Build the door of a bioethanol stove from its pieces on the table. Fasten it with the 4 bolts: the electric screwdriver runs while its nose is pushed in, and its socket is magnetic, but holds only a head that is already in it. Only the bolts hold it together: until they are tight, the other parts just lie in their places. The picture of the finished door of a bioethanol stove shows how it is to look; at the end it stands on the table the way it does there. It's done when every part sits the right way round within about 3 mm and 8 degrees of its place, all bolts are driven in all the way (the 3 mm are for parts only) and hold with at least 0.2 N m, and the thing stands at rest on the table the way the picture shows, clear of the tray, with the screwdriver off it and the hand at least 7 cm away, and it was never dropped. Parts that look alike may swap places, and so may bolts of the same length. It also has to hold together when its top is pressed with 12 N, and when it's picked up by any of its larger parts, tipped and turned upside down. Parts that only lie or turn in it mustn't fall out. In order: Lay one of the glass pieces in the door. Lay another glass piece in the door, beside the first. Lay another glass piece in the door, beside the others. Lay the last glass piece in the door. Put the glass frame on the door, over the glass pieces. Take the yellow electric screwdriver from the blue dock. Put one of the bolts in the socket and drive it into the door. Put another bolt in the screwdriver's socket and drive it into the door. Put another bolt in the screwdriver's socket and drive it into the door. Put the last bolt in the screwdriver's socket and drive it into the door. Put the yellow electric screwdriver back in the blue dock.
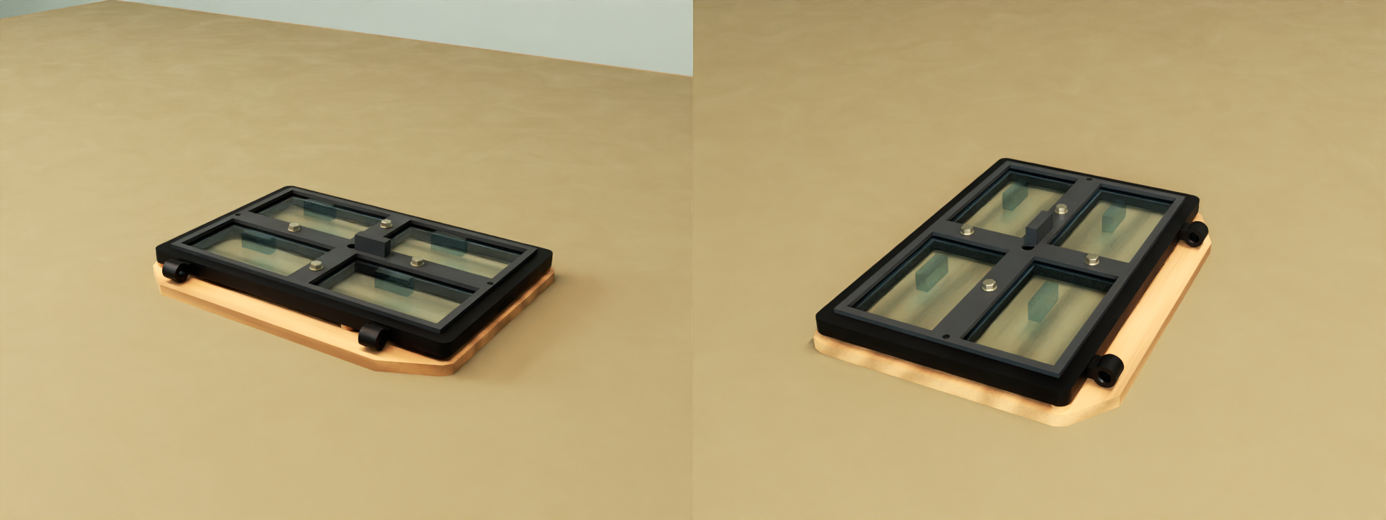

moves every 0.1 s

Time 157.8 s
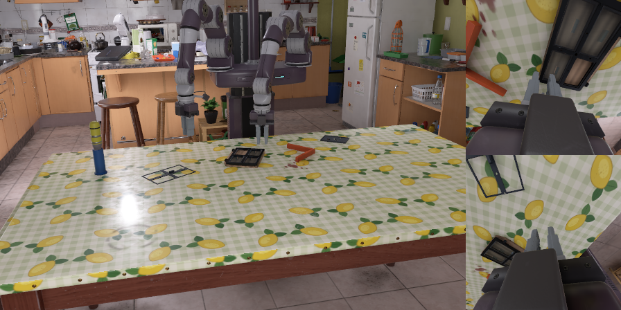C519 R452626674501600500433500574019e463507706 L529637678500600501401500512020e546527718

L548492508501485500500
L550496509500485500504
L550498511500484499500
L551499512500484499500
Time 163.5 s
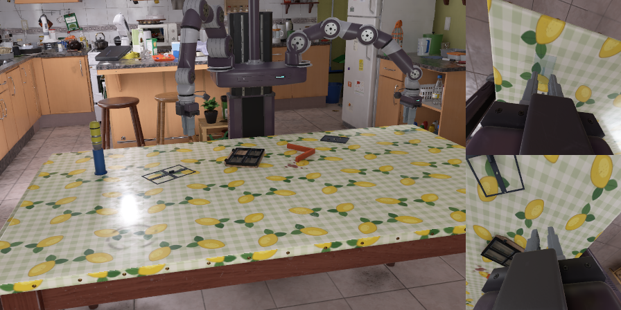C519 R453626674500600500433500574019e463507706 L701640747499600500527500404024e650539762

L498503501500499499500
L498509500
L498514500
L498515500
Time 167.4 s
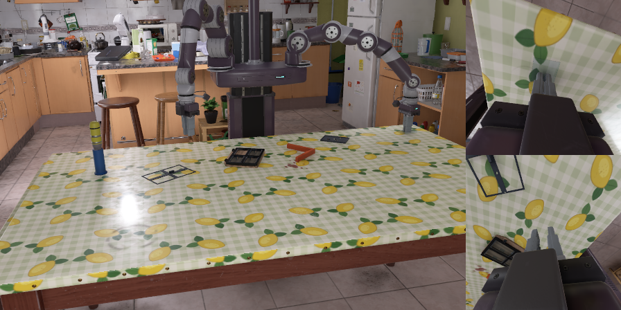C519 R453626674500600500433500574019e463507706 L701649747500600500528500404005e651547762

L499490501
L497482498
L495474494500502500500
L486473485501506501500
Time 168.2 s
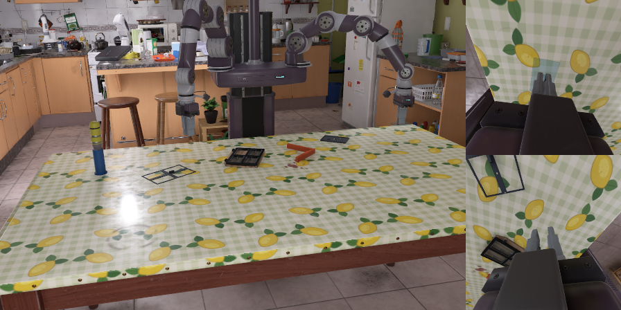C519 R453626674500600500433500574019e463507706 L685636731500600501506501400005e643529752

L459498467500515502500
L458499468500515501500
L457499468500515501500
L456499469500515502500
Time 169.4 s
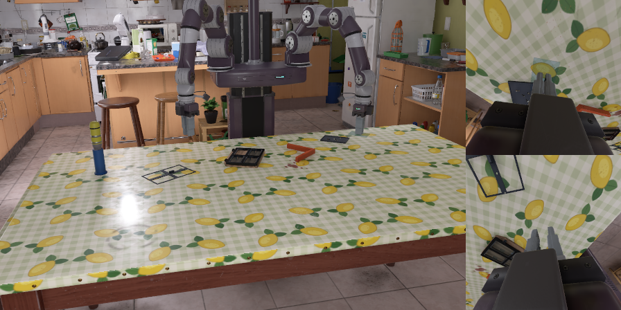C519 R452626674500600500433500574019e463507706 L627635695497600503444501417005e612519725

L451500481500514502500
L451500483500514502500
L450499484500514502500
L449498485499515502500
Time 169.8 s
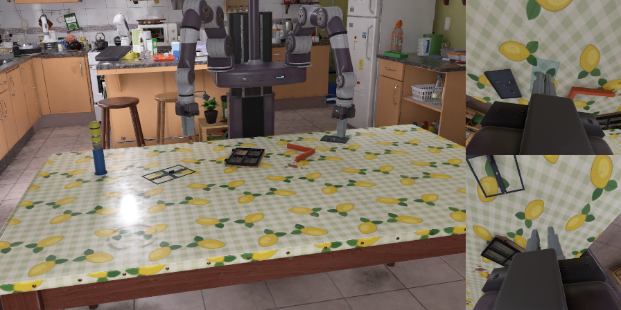C519 R452626674500600500433500574019e463507706 L606635687497600504428501431005e599518719

L449499487499514502500
L448500488500514502500
L448500489500514502500
L447500490500514502500
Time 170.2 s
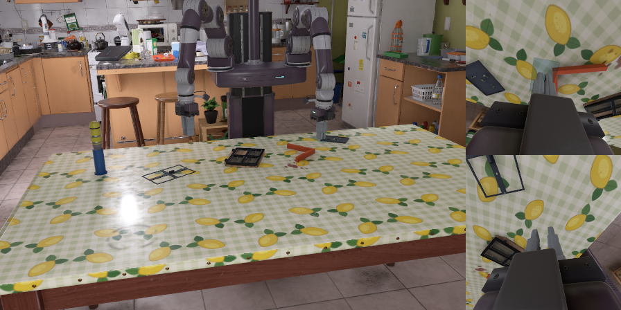C519 R452626674500600500433500574019e463507706 L584635681496600505415499448005e585519716

L447500490499515502500
L447499492499515502500
L447499494500514502500
L447499496500514502500
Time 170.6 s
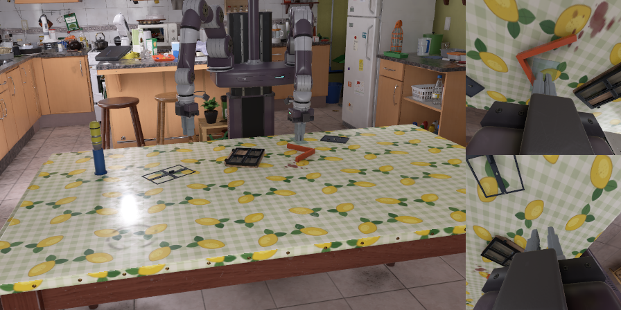C519 R452626674500600500433500574019e463507706 L561635678496600506406498467005e570520714

L447500497500515503500
L446500498499515503500
L446500500499515502500
L447499501499515502500
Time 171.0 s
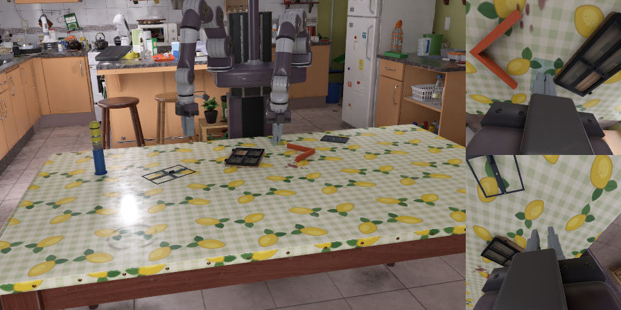C519 R452626674500600500433500574019e463507706 L538635677495600506401496489005e556524715

L447499503500515503500
L447500504500515503500
L448501506499515503500
L451504507499514502500
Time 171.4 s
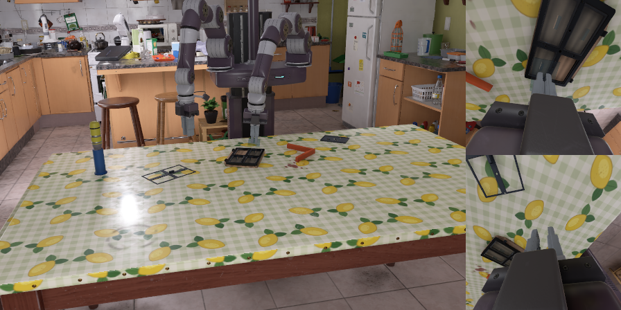C519 R452626674500600500433500574019e463507706 L516636679494600507401493511005e544528717

L458507507499513502500
L470510505500510502500
L485512502
L495510501
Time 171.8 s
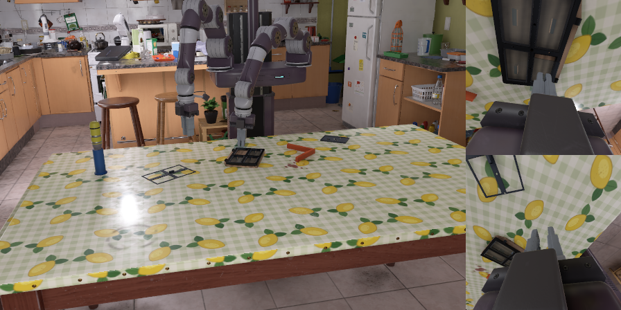C519 R452626674500600500433500574019e463507706 L505641680493599508403492522005e536536718

L499505501499501501500
hold
hold
hold
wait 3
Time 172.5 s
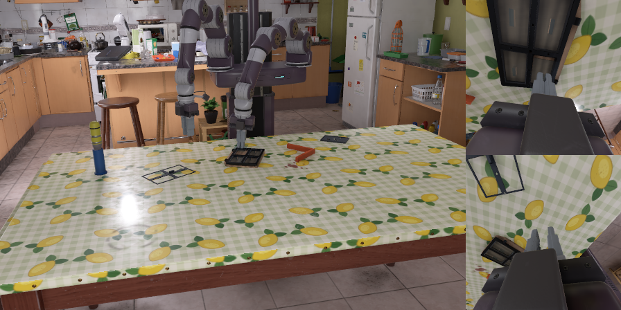C519 R452626674501600500433500574019e463507706 L505641680493599507403491523005e536537718

hold
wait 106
L501501502
L501504502
L502505501
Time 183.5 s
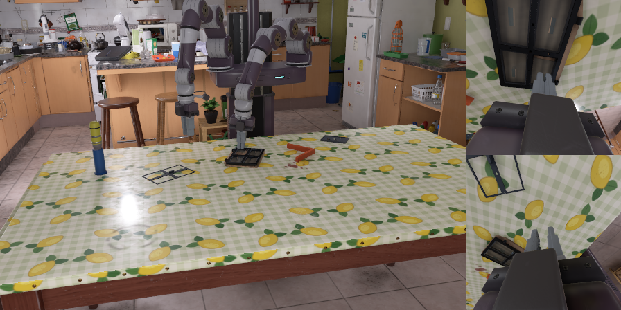C519 R452626674501600500433500574019e463507706 L505643680493599507403491523005e536538718

L502504501499499500500
L501504501
L500504501
L500501499
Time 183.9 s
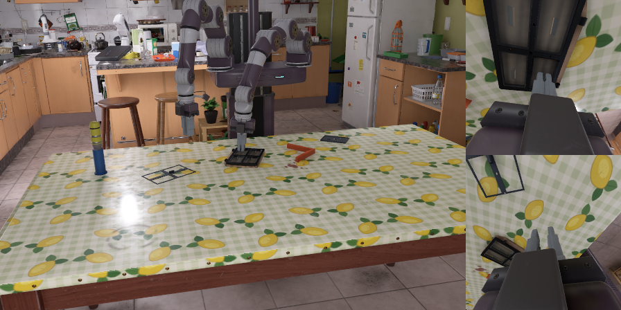C519 R452626674501600500433500574019e463507706 L505645680493600507403492522005e536539718

L500500498499500501500
L501500499497500501500
L502501500495500501500
L502500500496500500500
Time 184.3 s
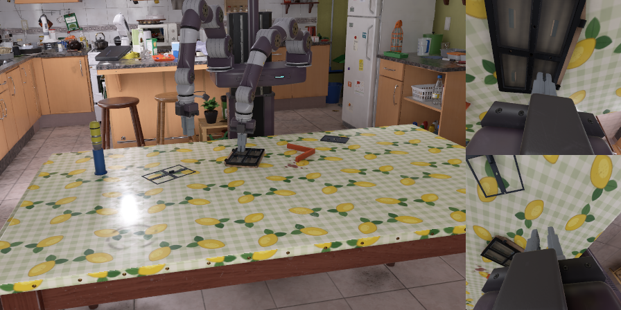C519 R452626674501600500433500574019e463507706 L505646679492600502403492523005e536539719

L503499500498500498500
L502500500499500496500
L502500500498500495500
L502500501498500496500
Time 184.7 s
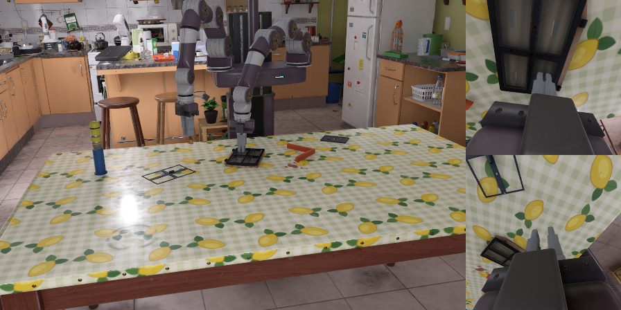C519 R452626674501600500433500574019e463507706 L505646679497600500403497523005e535539719

hold
L501500503
hold
L501500502500500499500
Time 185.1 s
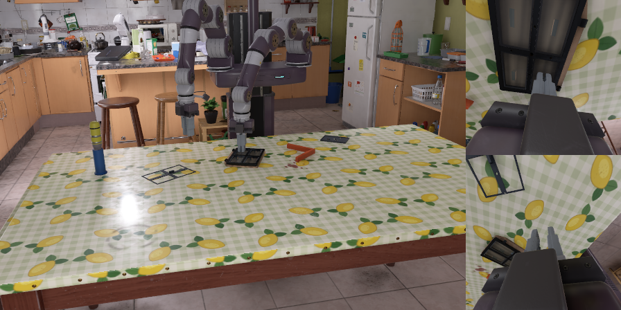C519 R452626674500600500433500574019e463507706 L505646679498600499403498523005e534539720

L501501501500500498500
hold
hold
hold
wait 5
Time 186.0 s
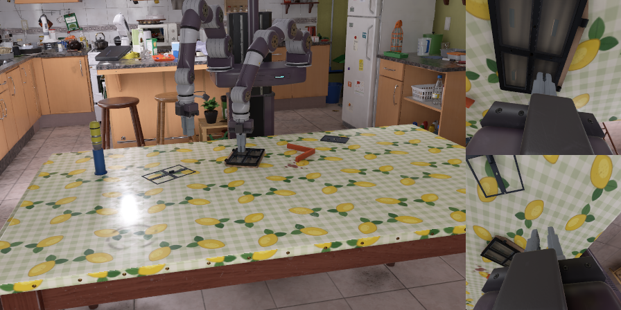C519 R452626674501600500433500574019e463507706 L505646679500600500403500523005e534539720

L501500501500500500515
hold
hold
L500499501
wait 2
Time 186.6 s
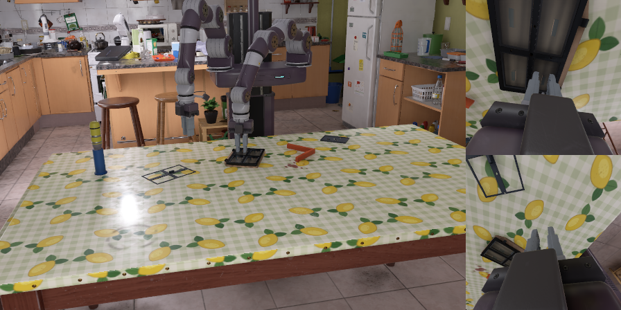C519 R452626674501600500433500574019e463507706 L505646679500600500403500523020e533540720

hold
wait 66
R503499500500500501504 L501498501
R508500499 L501493501
R515502498 L503487501500499500500
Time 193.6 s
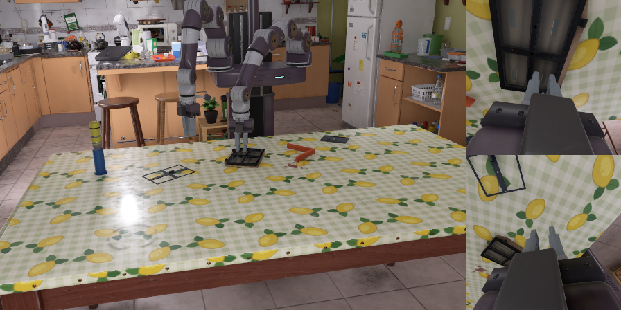C519 R454626674500600500433500574023e464507705 L506645679500600500403500523020e534539720

R525504496 L509479500500497500500
R533505493500501500500 L519477499500495500500
R542507491 L533479499500492500500
R547508490 L545484498500489500500
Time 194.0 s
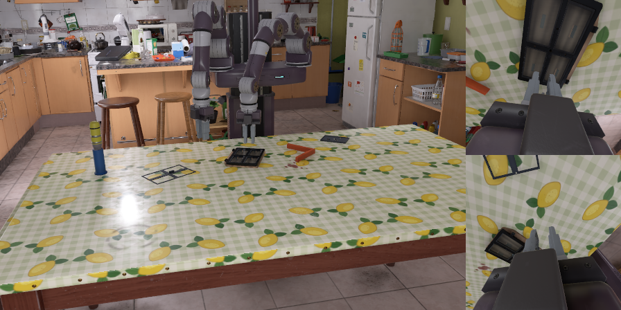C519 R470629670499600501434499575023e473509702 L516636679500600499401500513020e539529720

R549508489 L550489499500487500500
R549509488 L552492500501486500500
R548509489 L552494501501487499500
R546509490499501499500 L553496502500487499500e531491499
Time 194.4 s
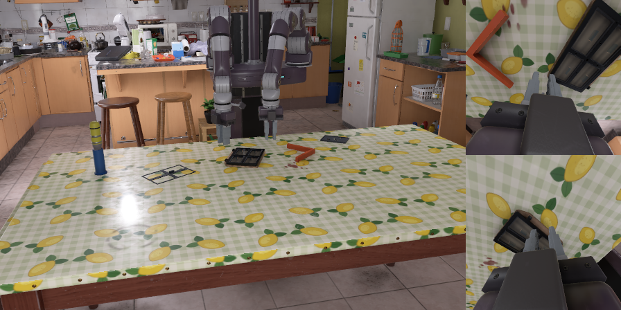C519 R490634665499600501434499575023e487514698 L538633678499600500400499494020e551521718

R540510492 L554496504500486499500
R531511494 L553496506500486499500
R519511496 L553495507500486499500
R508510499 L553496508501486499500
